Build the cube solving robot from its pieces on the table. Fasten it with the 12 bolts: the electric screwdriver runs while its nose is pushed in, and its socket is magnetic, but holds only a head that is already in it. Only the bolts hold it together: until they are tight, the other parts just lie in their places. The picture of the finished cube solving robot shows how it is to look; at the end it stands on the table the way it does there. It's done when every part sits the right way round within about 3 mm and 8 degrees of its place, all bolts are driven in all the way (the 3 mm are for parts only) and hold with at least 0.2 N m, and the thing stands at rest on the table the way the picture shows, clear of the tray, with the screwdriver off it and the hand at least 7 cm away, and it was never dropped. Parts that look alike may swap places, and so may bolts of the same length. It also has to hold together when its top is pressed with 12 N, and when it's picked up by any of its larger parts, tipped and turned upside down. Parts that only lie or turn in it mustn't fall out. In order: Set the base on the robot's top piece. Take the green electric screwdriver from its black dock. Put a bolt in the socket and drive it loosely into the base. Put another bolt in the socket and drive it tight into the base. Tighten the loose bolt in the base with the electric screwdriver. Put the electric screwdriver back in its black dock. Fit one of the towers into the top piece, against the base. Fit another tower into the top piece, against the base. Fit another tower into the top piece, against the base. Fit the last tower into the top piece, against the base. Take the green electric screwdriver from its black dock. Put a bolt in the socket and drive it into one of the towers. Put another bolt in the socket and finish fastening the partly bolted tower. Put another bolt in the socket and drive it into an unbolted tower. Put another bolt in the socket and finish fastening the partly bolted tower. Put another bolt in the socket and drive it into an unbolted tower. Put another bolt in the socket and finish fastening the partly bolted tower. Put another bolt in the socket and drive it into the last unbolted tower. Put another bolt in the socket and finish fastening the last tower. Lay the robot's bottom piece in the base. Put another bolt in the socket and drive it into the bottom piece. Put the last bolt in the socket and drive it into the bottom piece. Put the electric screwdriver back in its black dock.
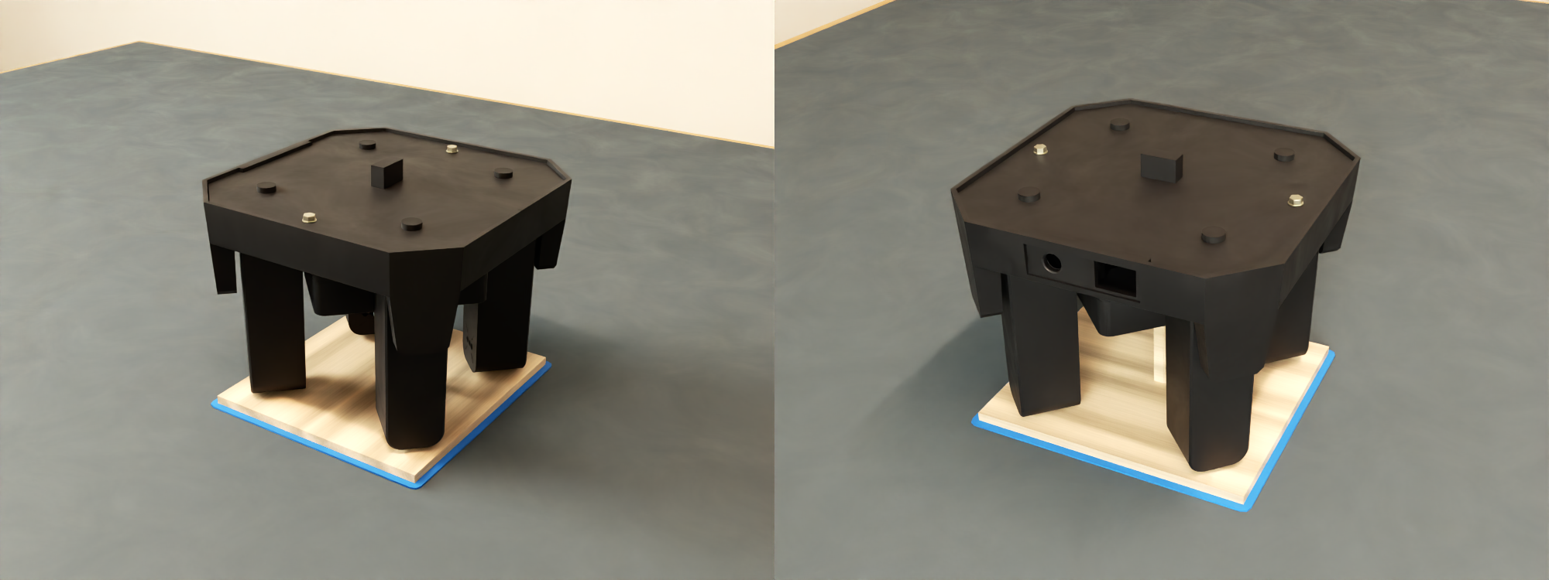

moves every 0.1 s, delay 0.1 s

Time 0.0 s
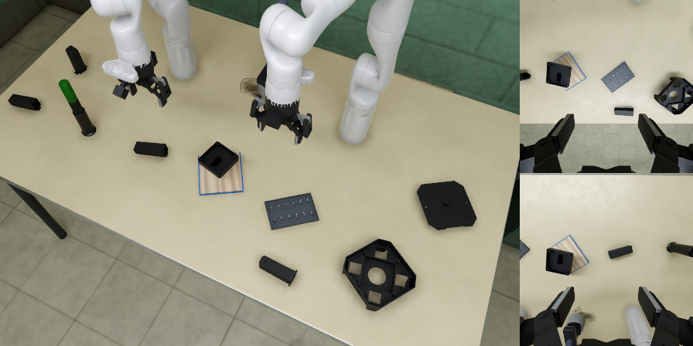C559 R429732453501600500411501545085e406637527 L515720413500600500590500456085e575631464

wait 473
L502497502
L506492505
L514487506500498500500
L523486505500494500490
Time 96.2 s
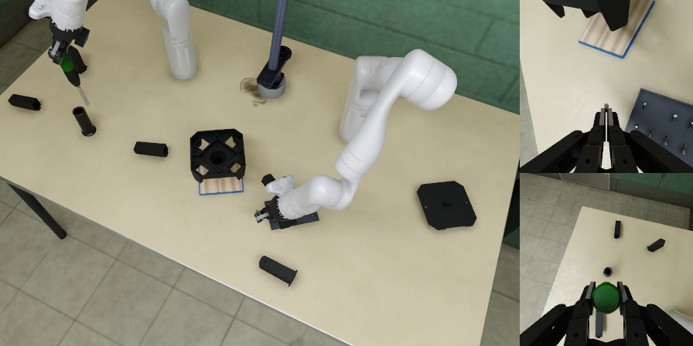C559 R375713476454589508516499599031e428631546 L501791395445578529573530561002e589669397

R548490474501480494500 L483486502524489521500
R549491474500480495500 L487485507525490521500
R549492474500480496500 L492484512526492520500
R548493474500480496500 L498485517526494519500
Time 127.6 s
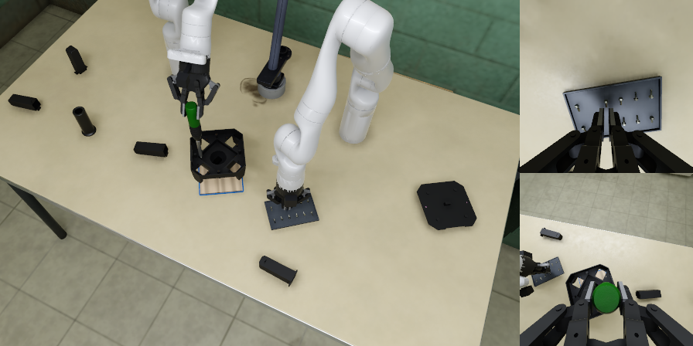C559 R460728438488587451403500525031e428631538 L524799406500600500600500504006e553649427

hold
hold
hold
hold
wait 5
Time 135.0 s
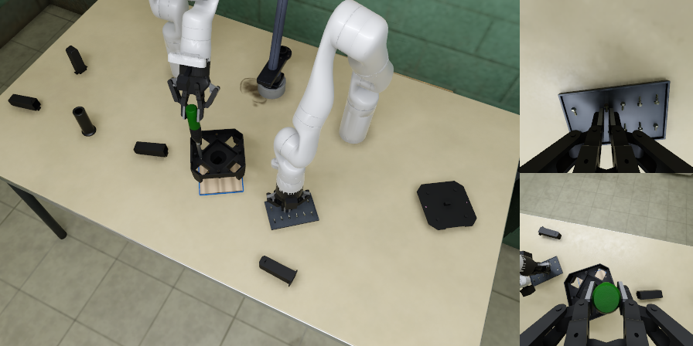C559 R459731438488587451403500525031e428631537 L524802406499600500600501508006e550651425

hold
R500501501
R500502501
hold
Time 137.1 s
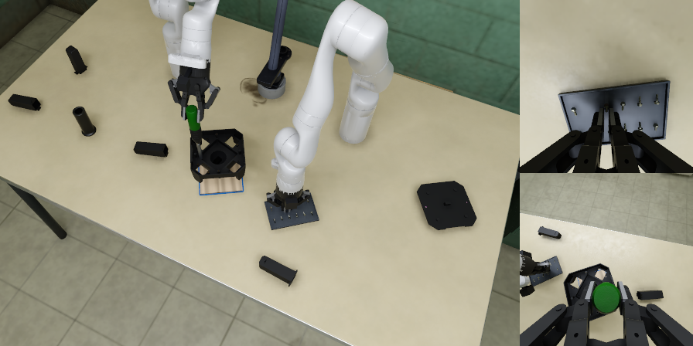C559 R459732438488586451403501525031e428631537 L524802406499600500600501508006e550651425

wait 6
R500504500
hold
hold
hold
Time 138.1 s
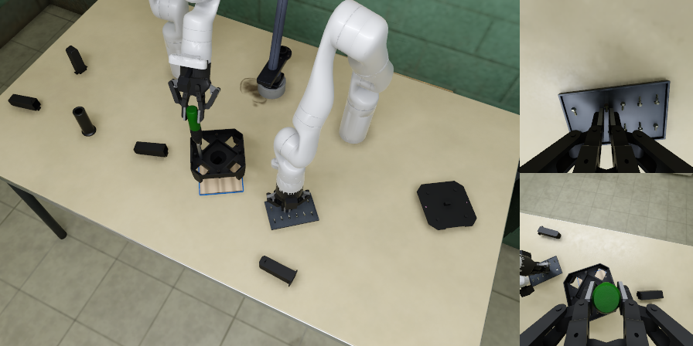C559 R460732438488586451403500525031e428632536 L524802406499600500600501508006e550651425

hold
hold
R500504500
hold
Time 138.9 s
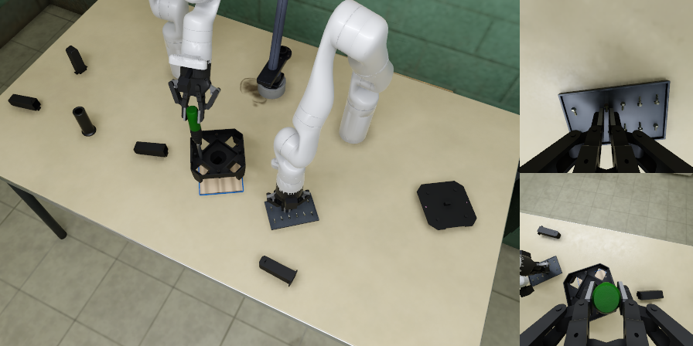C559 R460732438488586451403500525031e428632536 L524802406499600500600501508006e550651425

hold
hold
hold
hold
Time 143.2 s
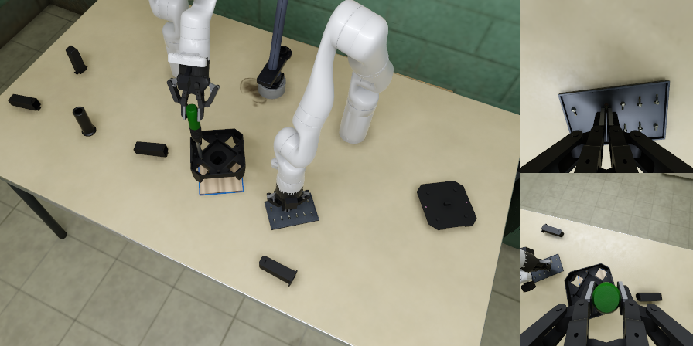C559 R460730438490586451402500520030e428631539 L524802406500600500600500508002e550651425

R500490500 L500488500
R500490500 L499488500
R500491500 L499492500
L500496500
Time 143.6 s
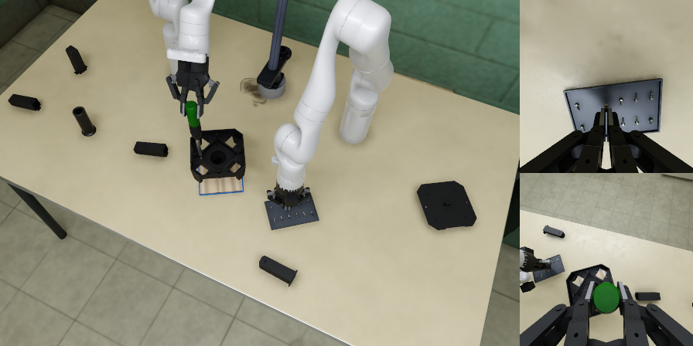C559 R460726438490586451402500520030e429631541 L523798406499600500600501508002e552648429

R500498500
L500500500
hold
hold
hold
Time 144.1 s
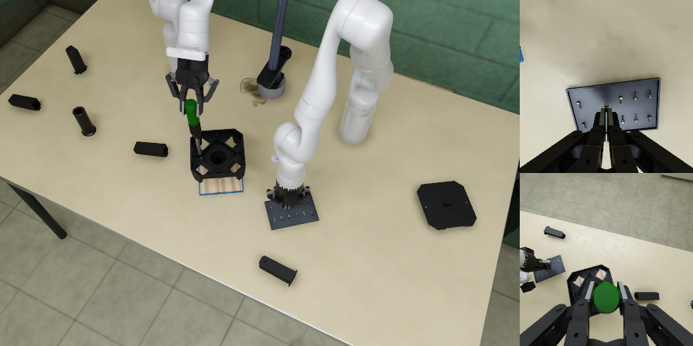C559 R460726438490586451402500520030e429631541 L523797406499600500600501508002e552648429

hold
hold
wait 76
R500496500 L500498500501499501500
R501492499 L499495500501498502500
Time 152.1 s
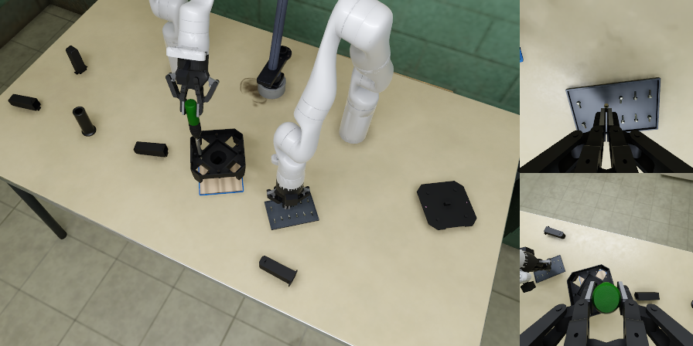C559 R460725438490586451402500520030e429631541 L524797406499600501600501508002e553648429

R506484496500501500500 L497492500503496505500
R511479493500503500500 L496491501505493508500
R518477488500505500500 L496491500507490512500
R524479484501508500500 L495491501510488514500
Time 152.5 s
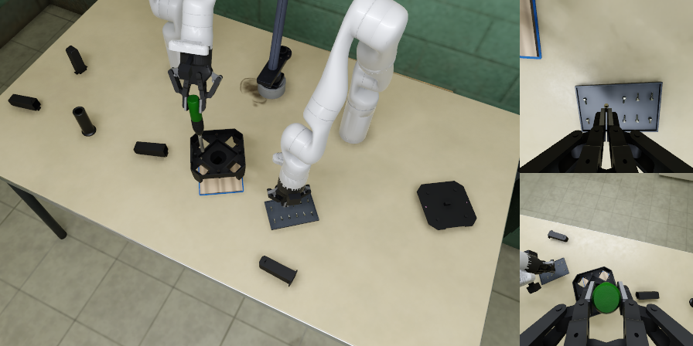C559 R464717435488587451403500524030e428632536 L522793406488599506598511518002e563646426

R530483479501510500500 L494491501512487515500
R534489476500511500500 L492491500513486516500
R537493475499512500500 L492492500514486516500
R540496475499513500500 L491492500516485517500
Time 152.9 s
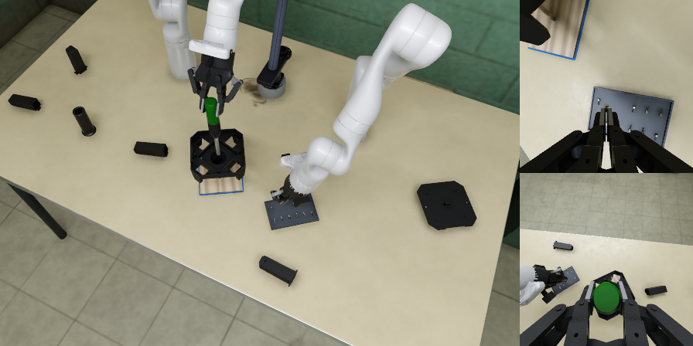C559 R478712425481587455408501539030e434637514 L519790407465592518588525541002e583651416

R540501475499512501500 L491492501518485517500
R538507475499511501500 L491491501520485518500
R533511478499508500500 L490490501521486517500
R526513483499505500500 L489489501522487517500e547545473
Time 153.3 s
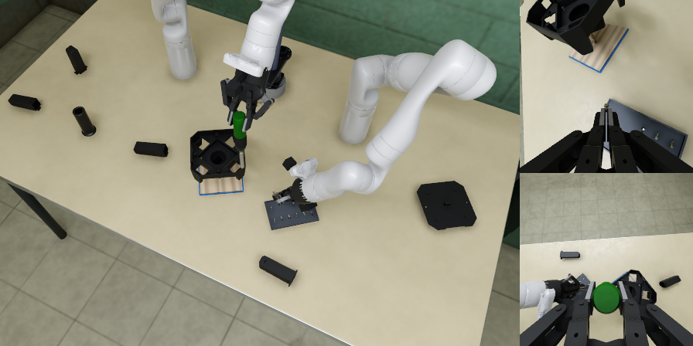C559 R494714415474587459416500554030e452649495 L515786407440574531569529566002e606664404

R517512489499503500500 L489489501523488516500
R510509494 L490490501524489516500
R503504498 L489490501525491515500
R501501500 L488490502524492514500
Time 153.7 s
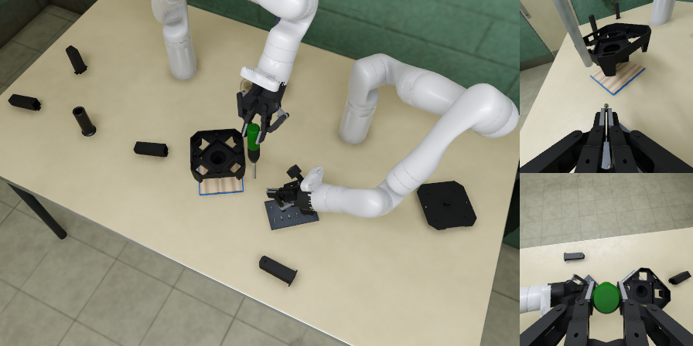C559 R499719412472587459417500556030e458653491 L511782408421546540552516584002e621685394

L486489503521494512500
L485489504517496510500
R500499500 L486489506511498506500
L488491506506498503500
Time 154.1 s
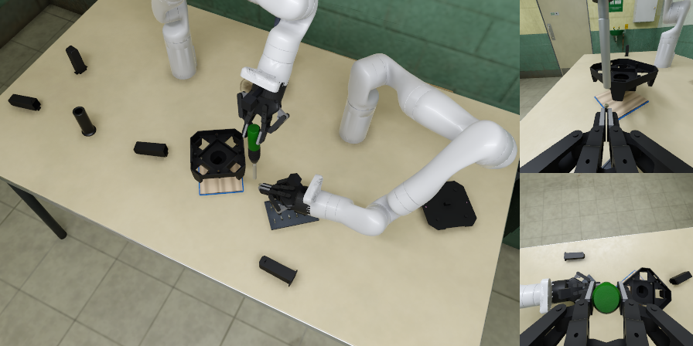C559 R499719412472587458417501556030e458653491 L504776410413523544545501589002e626700389

L492494504503499502500
L496496502
L498497501
L499499501
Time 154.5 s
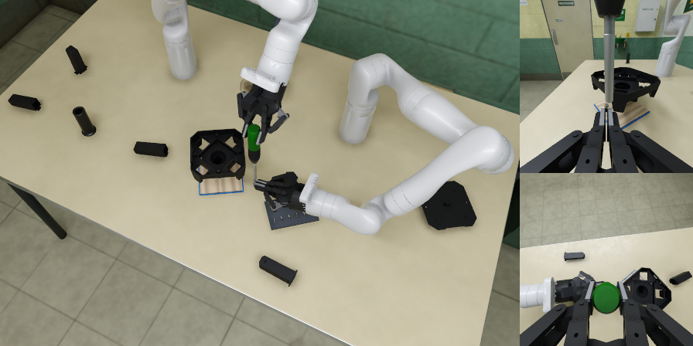C559 R499719412472587459417501556030e458653491 L502775411412521544545500590002e625702388

hold
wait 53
L500499500
hold
L501499501
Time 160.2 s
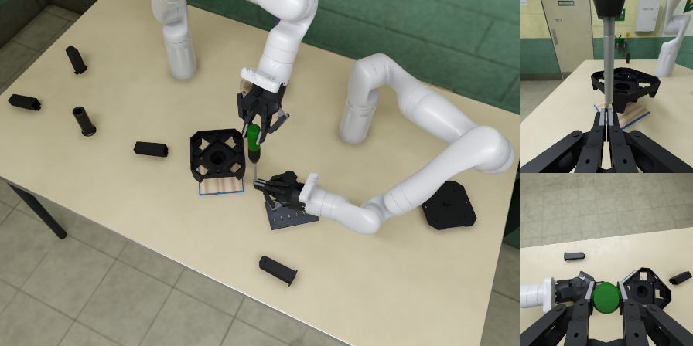C559 R499719412472587458417501556030e458653491 L502775411413521544545500589002e625702388

L501499502
L501498502
L500497501
L500497500
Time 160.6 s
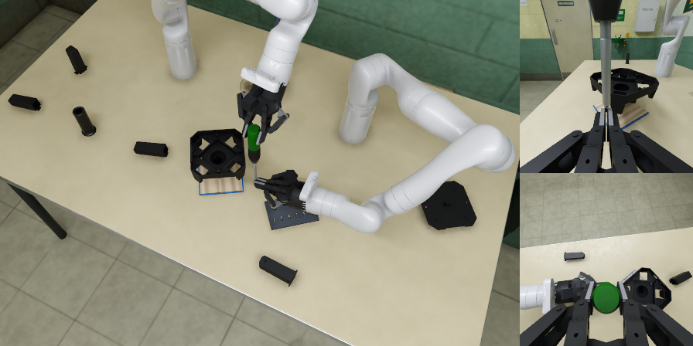C559 R499719412472587458417501556030e458653491 L502774412413521544545500589002e626701389

L500498499
L500498499
hold
L500498500
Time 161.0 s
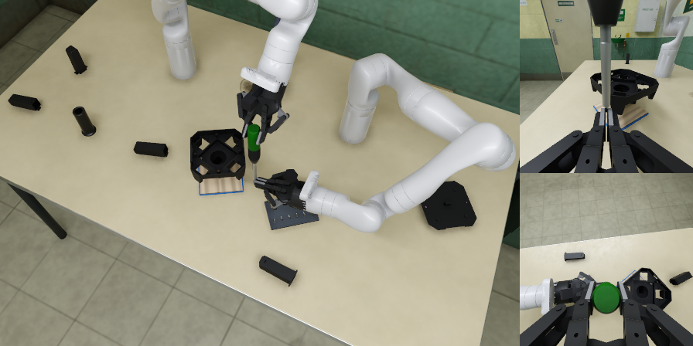C559 R499718412472587458417501556030e458653491 L503773412413521544545500589002e626700389

hold
L500499500500500500500
hold
hold
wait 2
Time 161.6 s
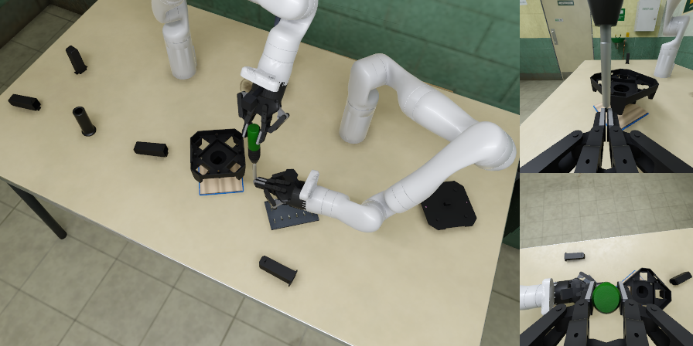C559 R499718412472586458417501556030e458652491 L503773412413521544545500589002e626700389

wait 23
R500500500500501500500
R500500500500504500500
R500500500500506500500
R500500500500506500500
R500499500
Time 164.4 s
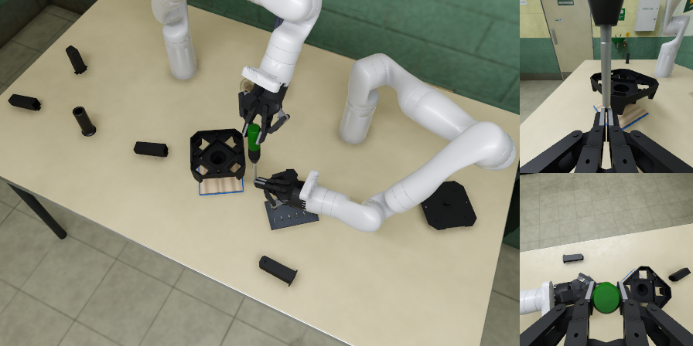C559 R499718412469586460421501562030e461654490 L503773412413521544545500589002e626700389

R500499500500497500500
R500499500500491500500
R500499500500487500500
R500498499501486500500
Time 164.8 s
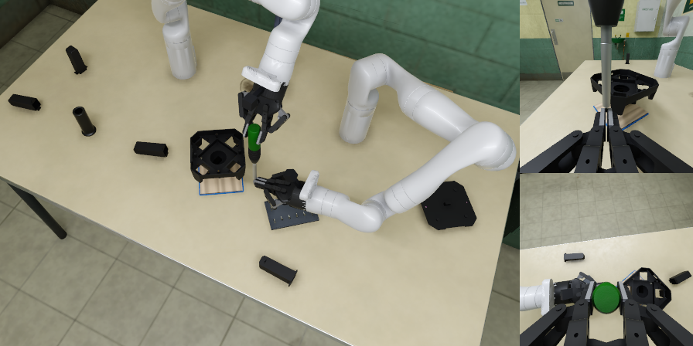C559 R499718412475586456414500550030e457652492 L502773412413521544545500589002e626700389

R500497500500488500500
R499498500500492499500
R500498500500496500500
hold
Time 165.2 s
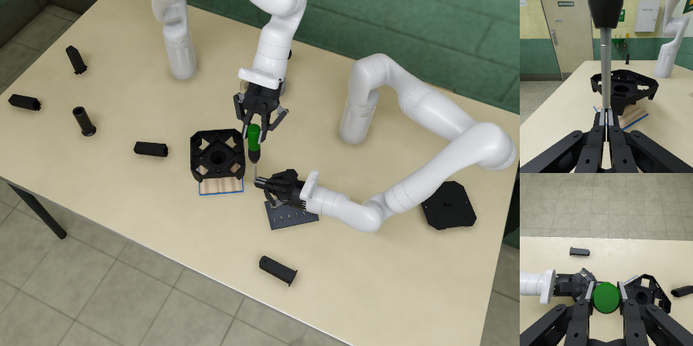C559 R499718412480587455409500541030e452649494 L502773412413521544545500589002e626700389

hold
hold
Re504495509
Re504495509
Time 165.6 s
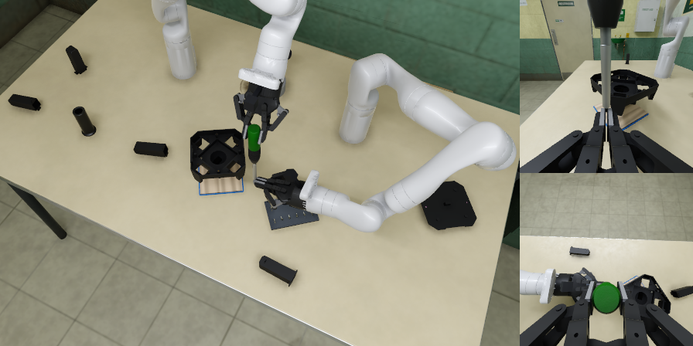C559 R499718412480587454409500541030e452649494 L503773412413521544545500589002e626700389

Re503496506
Re502498504
hold
hold
hold
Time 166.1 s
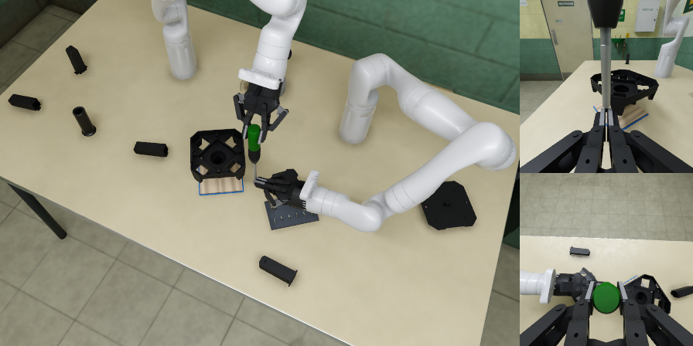C559 R499718412480587454409500541030e453649495 L503773412413521544545500589002e626700389

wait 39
L501501500500500500514
L500501500500500500504
L500501500
hold
hold
hold
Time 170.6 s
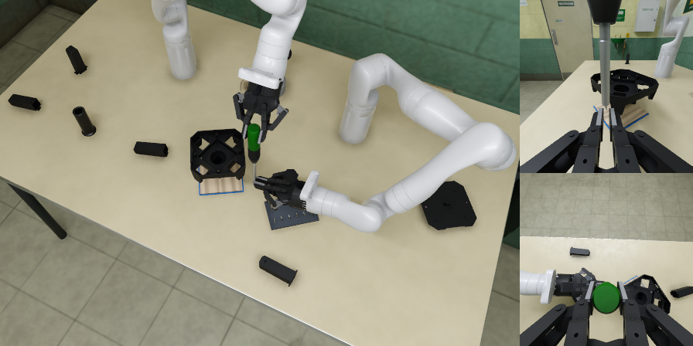C559 R499718412479586454409500541030e453649495 L503773412413521544545500589010e626700389

hold
L502500500
L504501499
R499498502500499500500 L506501498
R498495505 L506499498500501499500
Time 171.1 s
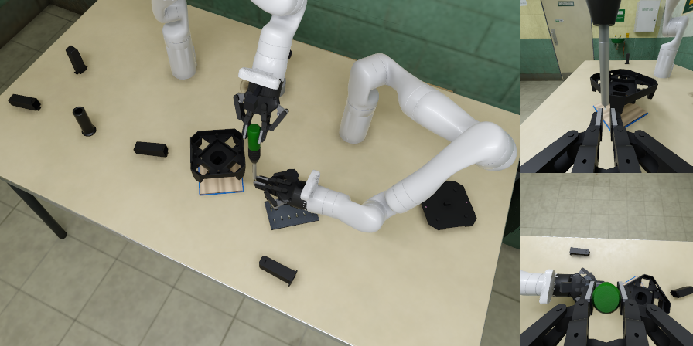C559 R499718412479586454409500541030e453648495 L504773411413521544545500589010e627700389

R495491511500498499500 L503496502500504499500
R491489518500497500500 L497492507500507500500e482488497
R486489525500495500500 L488490515500510500500
R484492532500494500500 L478490520500513500503
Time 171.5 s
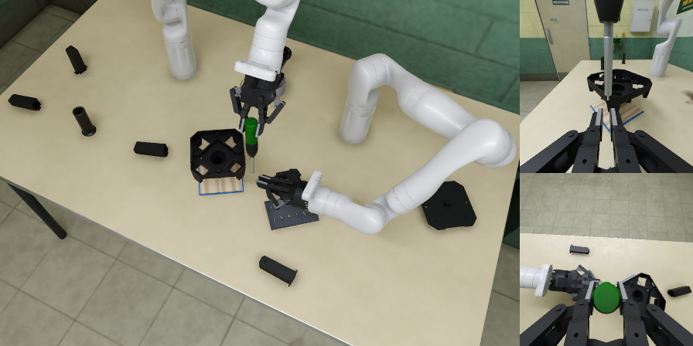C559 R496715418481586453407500538030e447643503 L504771413416521550551499586010e620695388

R483497536500494500500 L474493523500512500500
R483502537500494500500 L476497520500509501500
R484509533501494500500 L482501515501506501500
R487515528501495500500 L487505509500503500495
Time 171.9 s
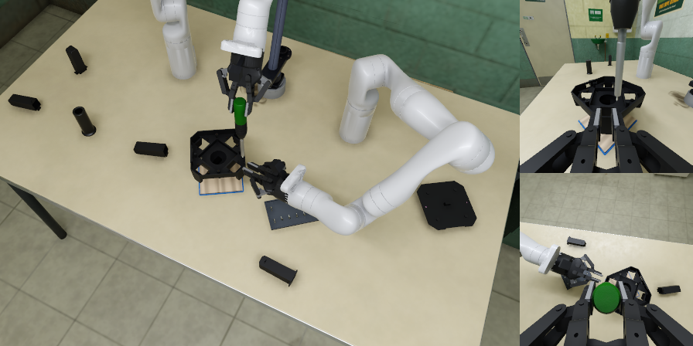C559 R489715433486586451404501529030e437635520 L494769422425521562564500577013e607697383

R490519521 L492506504500501500500
R493521514500499501500 L496504503
R497519507 L499502502
R499514503 L500501502
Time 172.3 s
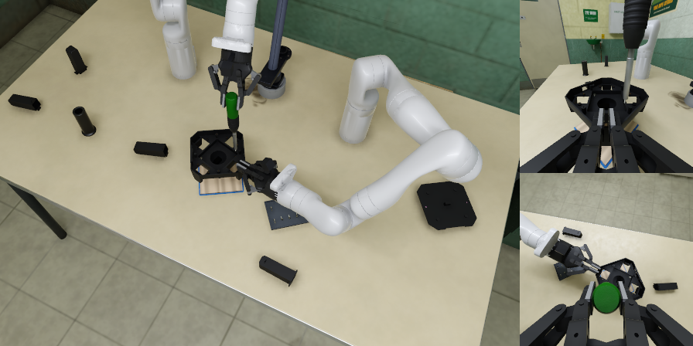C559 R485724441487586451403500525030e435633526 L491771424426521564565499576005e605699382

R500508500
R501505500
R500503500
hold
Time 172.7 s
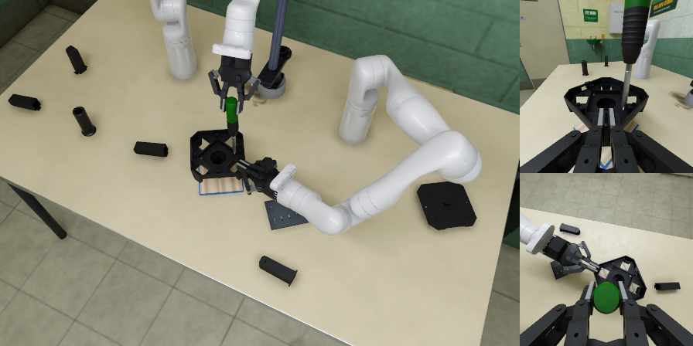C559 R485727441487586451403500525030e436634525 L491771424426521564565499576005e605699382

R500500500
hold
hold
hold
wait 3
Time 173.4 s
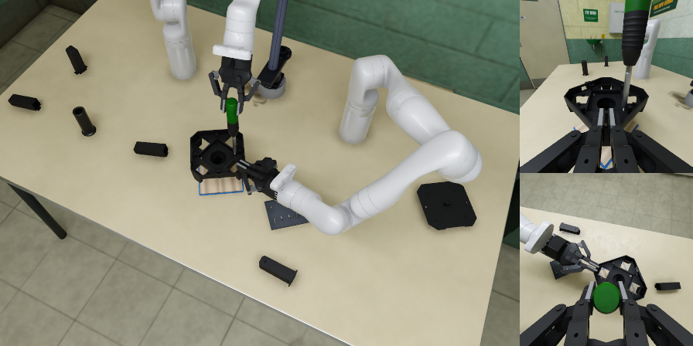C559 R485728441487586451403500525030e436634524 L491771424426521564565499576005e605699382

hold
hold
hold
hold
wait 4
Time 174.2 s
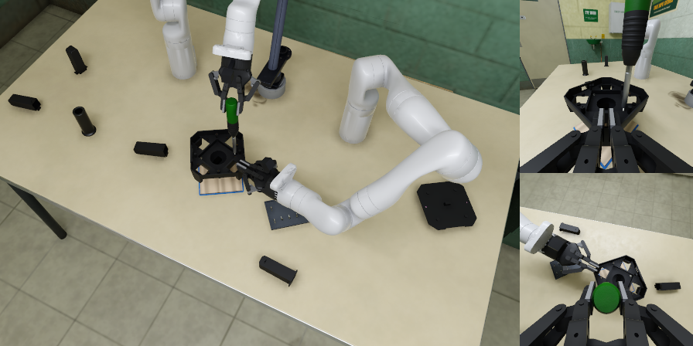C559 R485728441487586451403500525030e436634524 L491771424426521564565499576005e605699382

hold
hold
hold
hold
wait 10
